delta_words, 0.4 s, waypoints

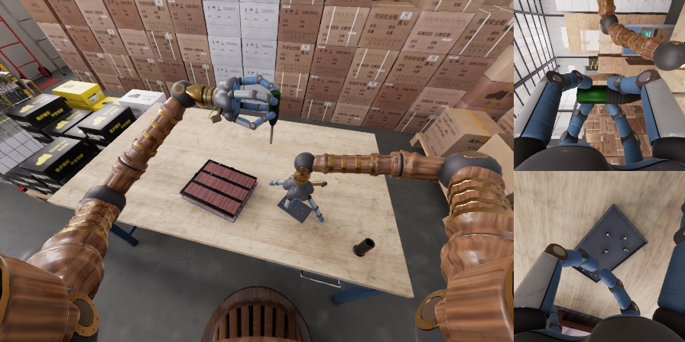R 179 790 459, 0 100 0, -68 1 -74, 9, tips 0 -15 162, 145 0 158, 0 14 163, -146 0 157. L 47 306 519, 98 1 -18, -14 70 -70, 41, tips 0 32 177, 31 1 177, -1 -29 177, -29 -1 177. Base. Head 0 50. Camera 833, 0 77 64, 100 0 0

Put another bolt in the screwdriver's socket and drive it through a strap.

R right 8 down 44 near 8 ccw 1 open 1t500500500i500500499m500500500r500500500 L up 1 close 14t497480489i468481480m519532479r532519480 B500500500 E499501
